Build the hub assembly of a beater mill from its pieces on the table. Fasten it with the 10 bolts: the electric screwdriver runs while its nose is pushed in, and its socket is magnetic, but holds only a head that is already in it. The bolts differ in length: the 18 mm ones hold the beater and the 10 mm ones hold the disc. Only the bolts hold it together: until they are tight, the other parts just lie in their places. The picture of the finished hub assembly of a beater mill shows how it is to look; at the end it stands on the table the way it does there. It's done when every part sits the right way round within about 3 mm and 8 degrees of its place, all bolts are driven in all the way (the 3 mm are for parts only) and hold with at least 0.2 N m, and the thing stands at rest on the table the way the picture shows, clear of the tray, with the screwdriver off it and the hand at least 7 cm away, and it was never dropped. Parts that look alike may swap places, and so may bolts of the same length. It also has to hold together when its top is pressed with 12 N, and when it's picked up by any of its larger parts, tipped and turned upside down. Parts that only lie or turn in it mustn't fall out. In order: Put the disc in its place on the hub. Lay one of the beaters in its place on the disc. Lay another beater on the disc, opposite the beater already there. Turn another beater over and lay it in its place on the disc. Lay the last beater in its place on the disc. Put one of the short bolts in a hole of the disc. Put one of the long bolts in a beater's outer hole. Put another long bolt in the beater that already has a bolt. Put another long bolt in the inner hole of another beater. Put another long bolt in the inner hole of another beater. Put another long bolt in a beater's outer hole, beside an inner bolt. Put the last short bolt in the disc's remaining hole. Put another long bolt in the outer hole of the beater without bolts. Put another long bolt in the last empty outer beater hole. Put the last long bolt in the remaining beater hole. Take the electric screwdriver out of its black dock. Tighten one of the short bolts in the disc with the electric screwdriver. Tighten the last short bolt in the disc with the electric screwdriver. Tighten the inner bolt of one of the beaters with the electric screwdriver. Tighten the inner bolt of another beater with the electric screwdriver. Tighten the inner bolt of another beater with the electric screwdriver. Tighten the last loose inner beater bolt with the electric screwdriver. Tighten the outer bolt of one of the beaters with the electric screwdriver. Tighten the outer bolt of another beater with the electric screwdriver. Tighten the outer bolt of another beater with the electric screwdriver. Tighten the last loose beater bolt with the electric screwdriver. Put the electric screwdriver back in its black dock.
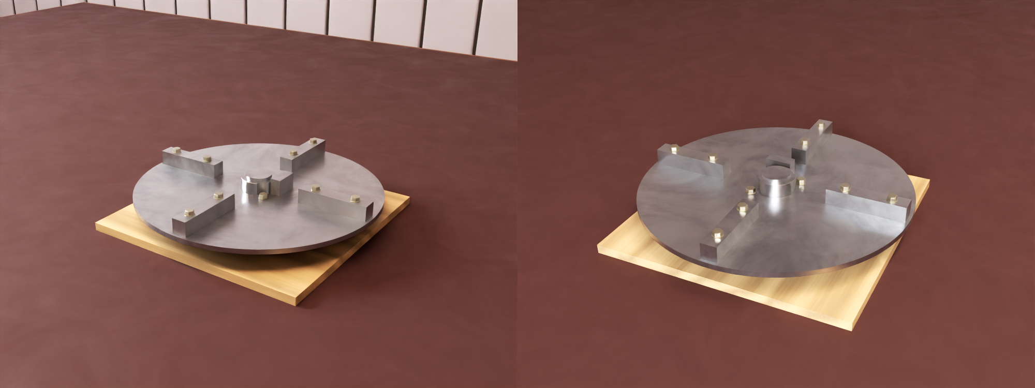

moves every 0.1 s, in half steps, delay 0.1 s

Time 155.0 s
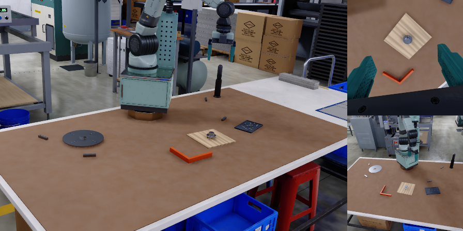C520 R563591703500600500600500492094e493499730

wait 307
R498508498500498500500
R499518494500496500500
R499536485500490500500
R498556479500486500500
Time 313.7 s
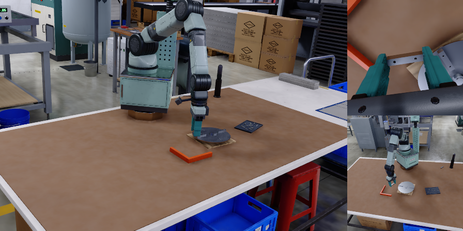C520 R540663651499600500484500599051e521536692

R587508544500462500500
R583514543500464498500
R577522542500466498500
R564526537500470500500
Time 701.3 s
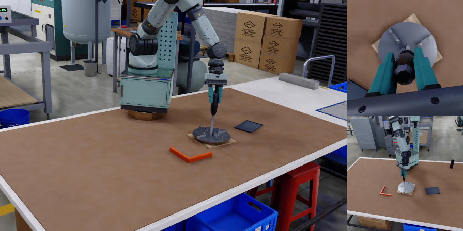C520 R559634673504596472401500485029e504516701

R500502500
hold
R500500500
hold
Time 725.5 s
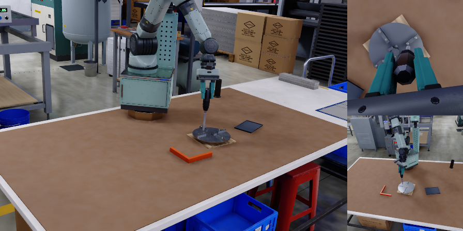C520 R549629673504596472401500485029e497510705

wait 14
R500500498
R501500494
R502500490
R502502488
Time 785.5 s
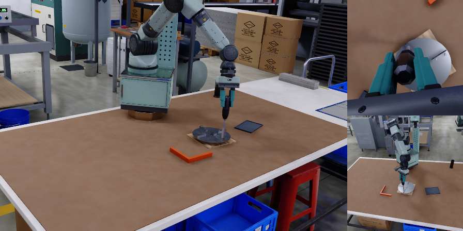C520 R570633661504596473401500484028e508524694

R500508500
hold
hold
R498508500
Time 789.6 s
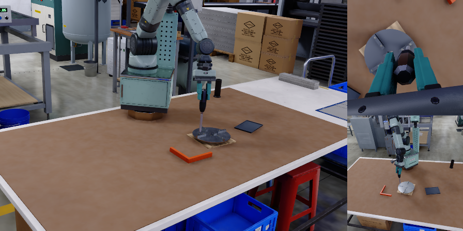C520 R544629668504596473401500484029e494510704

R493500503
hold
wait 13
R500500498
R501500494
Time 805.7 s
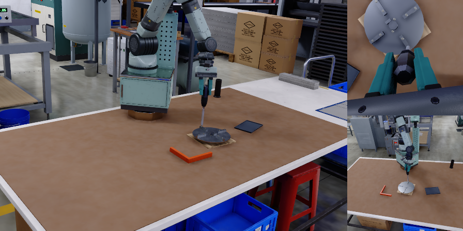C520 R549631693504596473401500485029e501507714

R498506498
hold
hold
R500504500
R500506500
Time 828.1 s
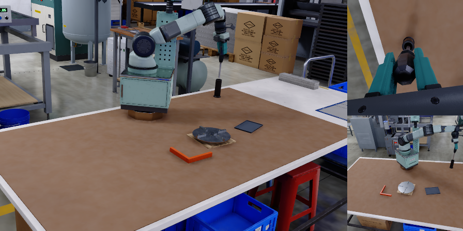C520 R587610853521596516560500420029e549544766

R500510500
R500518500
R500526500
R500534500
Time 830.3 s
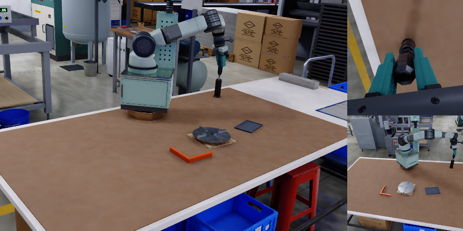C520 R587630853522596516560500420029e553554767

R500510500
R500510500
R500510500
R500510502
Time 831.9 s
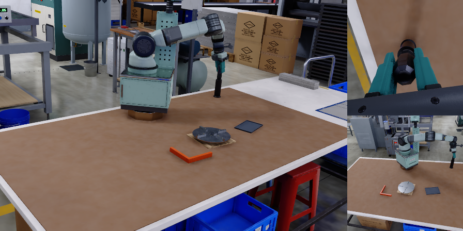C520 R587640853521596516560500420029e555559768

hold
hold
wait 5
R500502500500500500531
hold
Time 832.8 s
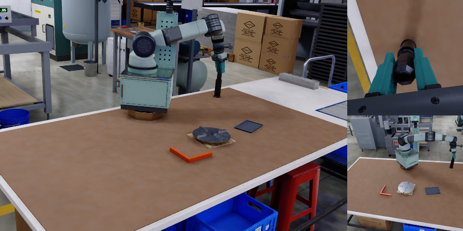C520 R587640853521596516560500420029e555559768

hold
hold
hold
hold
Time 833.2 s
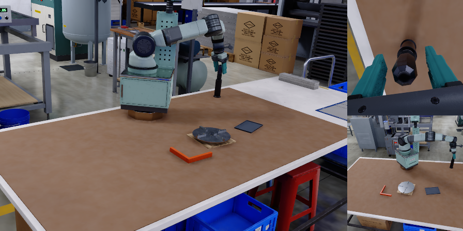C520 R587641853521596516560500420060e555559768

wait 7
R500496500
R500492500
R500480500e499496494
R498468500
R500454500
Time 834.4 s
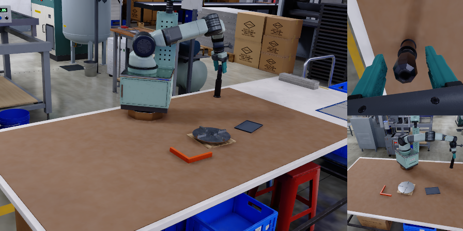C520 R587638853521596516560500420060e555559768

R500444500
R500444500
R500448500
R500462500
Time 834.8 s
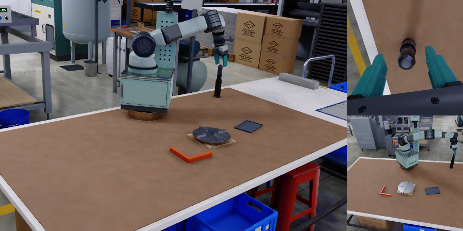C520 R587628853521596516560500420060e553553767

R502476500
R500488500
hold
hold
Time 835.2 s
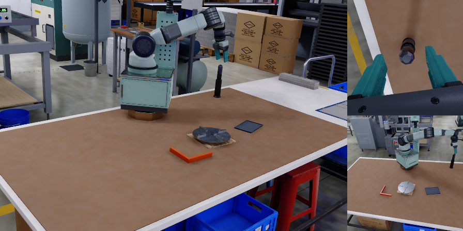C520 R587622853521596516560500420060e552550766

hold
hold
hold
hold
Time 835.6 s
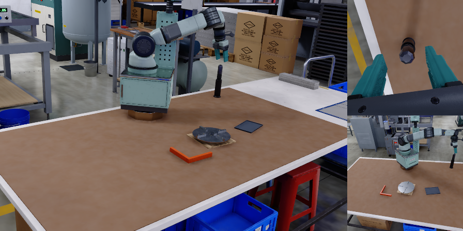C520 R587621853521596516560500420060e552550766

hold
hold
hold
hold
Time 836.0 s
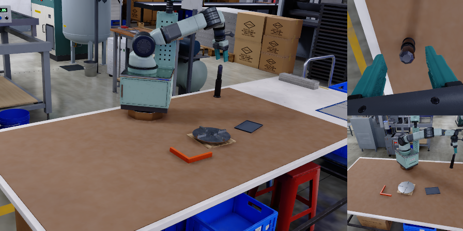C520 R587622853521596516560500420060e552550766

done
